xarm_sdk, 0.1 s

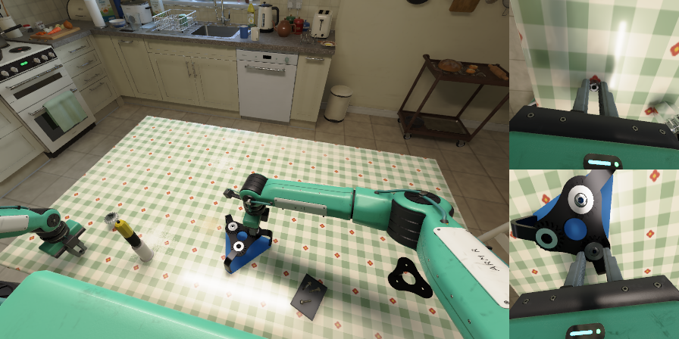R 506 116 112, -1 1 -100, 100 -1 -1, 28. L 310 722 18, 0 0 -100, 99 -11 0, 15. Head 14 46. Camera 133 24 803, 67 17 -72, 24 -97 0
right.set_servo_cartesian([505.6, 116.5, 111.6, -179.6, -0.4, 89.7])
right.set_gripper_position(218)
left.set_servo_cartesian([310.2, 722.2, 18.2, -179.7, 0.2, 84.0])
left.set_gripper_position(117)
head.move(14.0, 46.0)

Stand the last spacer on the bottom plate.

right.set_servo_cartesian([504.9, 116.0, 113.5, -179.7, -0.4, 89.7])
left.set_servo_cartesian([310.3, 721.9, 19.7, -179.8, 0.1, 84.0])
left.set_gripper_position(1)
